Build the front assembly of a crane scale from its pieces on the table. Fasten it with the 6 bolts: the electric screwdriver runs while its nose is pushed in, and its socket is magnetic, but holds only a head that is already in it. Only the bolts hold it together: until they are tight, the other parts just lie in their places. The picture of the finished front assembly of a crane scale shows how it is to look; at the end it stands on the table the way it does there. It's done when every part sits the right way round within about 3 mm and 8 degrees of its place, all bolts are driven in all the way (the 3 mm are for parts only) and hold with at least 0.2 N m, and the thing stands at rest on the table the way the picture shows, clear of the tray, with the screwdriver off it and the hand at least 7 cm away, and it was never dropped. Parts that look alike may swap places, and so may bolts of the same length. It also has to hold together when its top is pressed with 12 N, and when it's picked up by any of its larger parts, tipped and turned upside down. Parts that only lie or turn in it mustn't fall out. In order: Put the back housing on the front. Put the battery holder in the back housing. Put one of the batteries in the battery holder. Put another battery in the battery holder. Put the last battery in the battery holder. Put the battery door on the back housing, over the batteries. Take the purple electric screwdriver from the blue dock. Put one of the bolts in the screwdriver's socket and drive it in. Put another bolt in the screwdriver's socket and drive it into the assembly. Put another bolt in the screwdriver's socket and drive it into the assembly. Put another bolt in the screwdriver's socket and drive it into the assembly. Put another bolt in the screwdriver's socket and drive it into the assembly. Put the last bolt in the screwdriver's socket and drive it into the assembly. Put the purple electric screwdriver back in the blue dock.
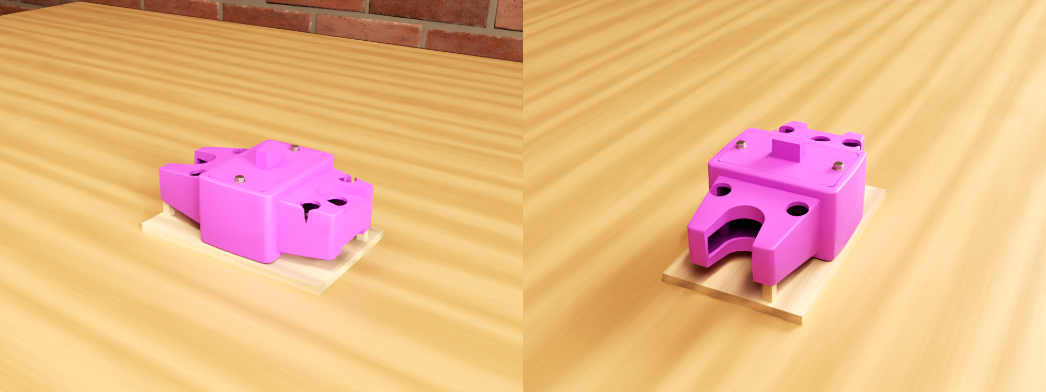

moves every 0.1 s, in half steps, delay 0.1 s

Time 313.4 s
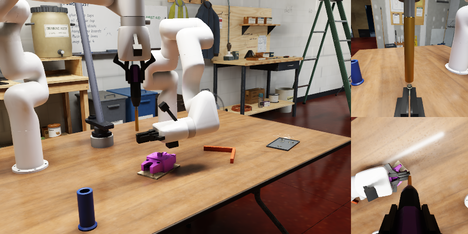C515 R471536515500600500402500480032e368479542 L473585517409507459459500591002e506496603

R497506500
R497504500
R498504499500496500500
R500502500500482500500
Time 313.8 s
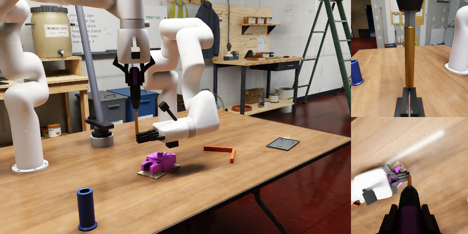C515 R470537515500600500402500482032e367479542 L473585517409507459459500591002e506496603

R500502500500468500500
R500502500499462502500
R500502500499468502500
R498502499500486500500
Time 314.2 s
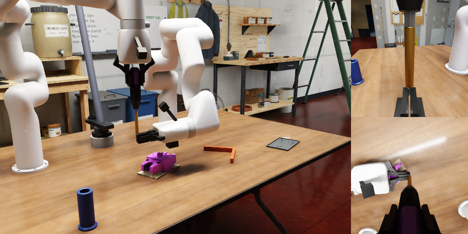C515 R471538515500600500408500461032e368479542 L473585517409507459459499591002e506496603

R498502499500504500500
hold
hold
hold
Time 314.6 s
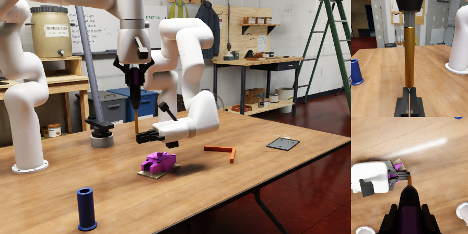C515 R470538515500600500408500461032e367479542 L473585517409508459459500591002e506496603

hold
hold
hold
L500498500499500502500
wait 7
R500502500499504502500
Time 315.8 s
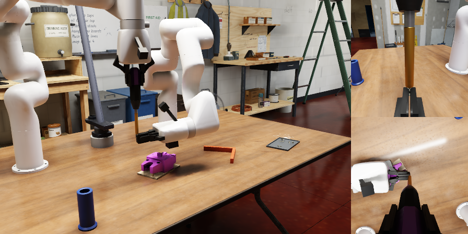C515 R470538515500600500408500461032e367479542 L473585517409507459459500591002e506496603

R500502500499526502500
R500502500499554502500
R498502499500574500500
R498502499500572500500
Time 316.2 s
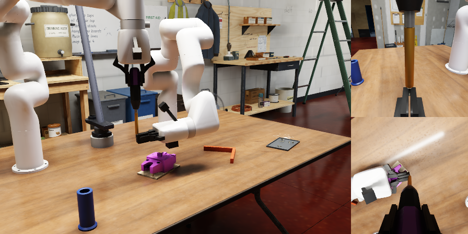C515 R470538515500600500401500485032e368479542 L473585517409507459459500591002e506496603

R500502500500514500500
R502502501499444502500
R502502501499402502500e501500490
R500502500500392500500
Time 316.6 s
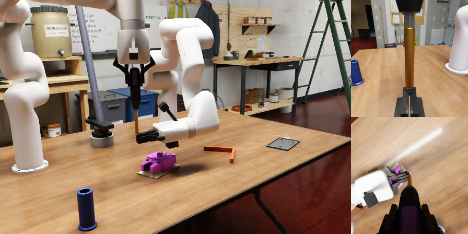C515 R470538515499600500402499480032e368479542 L473585517409507459459500591002e506496603

R500502500500396500500
R500502503500404500500
R502502501500442500500
R500500500500484500500
